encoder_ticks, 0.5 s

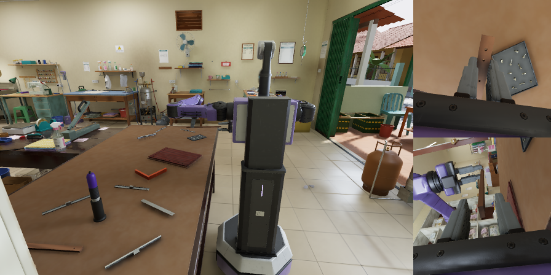R joints 96 -11 42 70 92 -60 137, 437 264 133, -17 98 1, 0 1 -100, 40. L joints 111 92 71 114 37 124 78, 400 482 146, -4 21 -98, 98 17 -1, 18. Torso joints 680. Base. Camera -1135 196 581, 94 11 -33, 11 -99 0
3145,1919,2528,2848,3092,1363,3603,40,3316,3097,2860,3348,2466,3457,2932,18,680,0,0,2048

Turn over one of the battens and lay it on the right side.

3205,2004,2488,2926,3020,1291,3663,40,3316,3098,2860,3348,2466,3457,2932,0,680,0,0,2048
